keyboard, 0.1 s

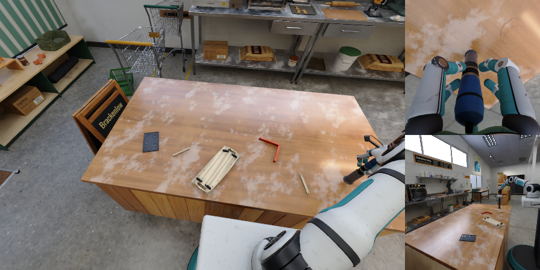R 789 758 401, 0 100 0, 89 0 -46, 50, tips 0 -34 145, 31 -10 145, 20 27 145, -19 26 145, -30 -10 145. Base. Camera 900, 0 78 62, 100 0 0

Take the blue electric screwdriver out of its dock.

> a1 f2 x32 thumb 0 -7 3 index 10 -3 4 middle 6 8 4 ring -6 8 4 little -10 -3 4
